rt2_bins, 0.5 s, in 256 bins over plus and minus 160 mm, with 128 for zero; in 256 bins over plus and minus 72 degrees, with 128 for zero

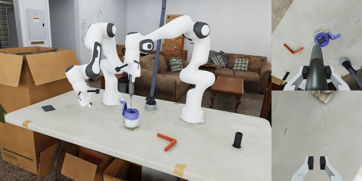R 497 -267 143, -27 34 -90, 89 43 -11, 13. L 444 18 350, 0 1 -100, -68 -73 -1, 33. Camera 1617 576 662, -87 -39 -28, -42 91 4

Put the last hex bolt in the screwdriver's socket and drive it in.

0 136 43 111 120 122 145 213 128 128 128 128 128 128 191
